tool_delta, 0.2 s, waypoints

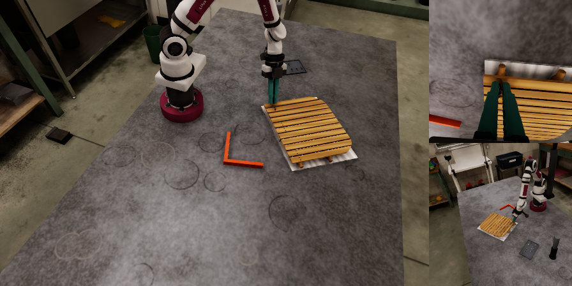R 226 695 741, 8 93 -37, 98 0 22, 6. Camera 745, 0 79 61, 100 0 0

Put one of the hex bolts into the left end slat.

R501500501500500500494
